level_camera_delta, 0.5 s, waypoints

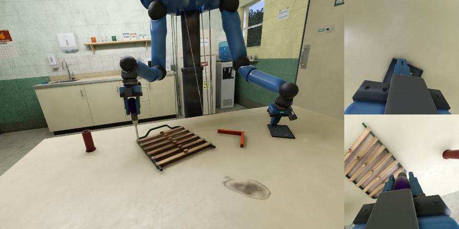R -205 233 737, -1 98 -19, -100 -1 1, 39. L 536 392 840, 5 91 41, 99 0 -12, 2. Base. Camera 412, -3 33 94, 100 8 0

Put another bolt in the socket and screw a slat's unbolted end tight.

R499500497499500500491 L500502501500501500498 B500500500
